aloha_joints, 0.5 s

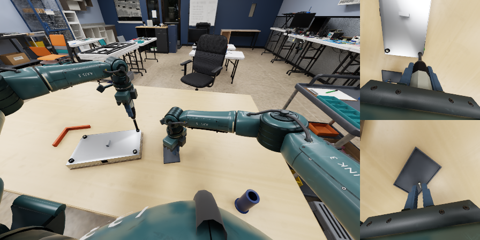R joints 82 -4 -102 71 -94 76 11, 441 93 33, 0 0 -100, 91 -42 0, 13. L joints 101 51 -104 81 -82 86 133, 529 325 172, 0 0 -100, 97 23 0, 33. Torso joints 345. Base. Head 10 41. Camera 112 14 521, 74 13 -65, 17 -98 0
[1.769, 0.882, -1.815, 1.414, -1.434, 1.504, 2.314, 0.30, 1.428, -0.076, -1.782, 1.232, -1.640, 1.333, 0.195, 0.12, 0.345, 0.000, 0.000, 0.000, 0.174, 0.715]

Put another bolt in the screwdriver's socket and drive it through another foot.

[1.757, 0.884, -1.817, 1.416, -1.437, 1.490, 2.312, 0.00, 1.428, -0.078, -1.781, 1.229, -1.639, 1.334, 0.193, 0.12, 0.345, 0.000, 0.000, 0.000, 0.171, 0.715]
